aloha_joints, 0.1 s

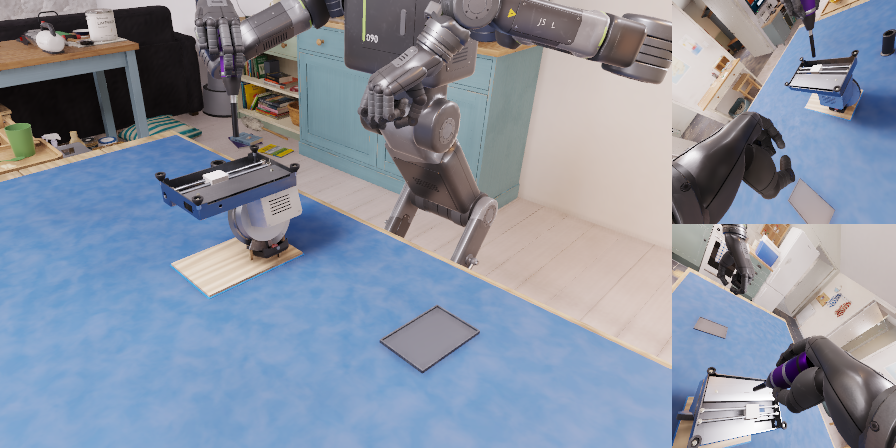R joints 63 23 -36 105 69 -80 -3, 485 -16 381, 16 24 -96, 44 85 29, 28, tips 13 27 124, 25 70 125, 6 70 125, -10 43 56, -22 41 51. L joints 68 80 -54 121 90 -67 6, 401 296 322, 0 0 -100, -82 57 0, 3, tips 18 -33 106, 18 -60 108, 7 -43 74, -10 -40 66, -22 -39 59. Torso joints 342. Base. Camera 1058 834 621, -62 -62 -49, -71 70 0
[1.191, 1.390, -0.943, 2.110, 1.574, -1.169, 0.100, 0.04, 0.018, -0.033, 0.106, 0.018, -0.060, 0.108, 0.007, -0.043, 0.074, -0.010, -0.040, 0.066, -0.022, -0.039, 0.059, 1.095, 0.408, -0.630, 1.826, 1.204, -1.401, -0.055, 0.29, 0.013, 0.027, 0.124, 0.025, 0.070, 0.125, 0.006, 0.070, 0.125, -0.010, 0.043, 0.056, -0.022, 0.041, 0.051, 0.342, 0.000, 0.000, 0.000]

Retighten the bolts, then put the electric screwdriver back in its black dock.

[1.190, 1.391, -0.943, 2.109, 1.575, -1.168, 0.098, 0.04, 0.017, -0.033, 0.107, 0.018, -0.060, 0.108, 0.006, -0.043, 0.074, -0.010, -0.040, 0.065, -0.021, -0.040, 0.060, 1.168, 0.369, -0.632, 1.643, 1.212, -1.397, -0.119, 0.13, 0.016, 0.060, 0.111, 0.022, 0.057, 0.122, 0.005, 0.053, 0.117, -0.010, 0.043, 0.057, -0.021, 0.041, 0.052, 0.342, 0.000, 0.000, 0.000]
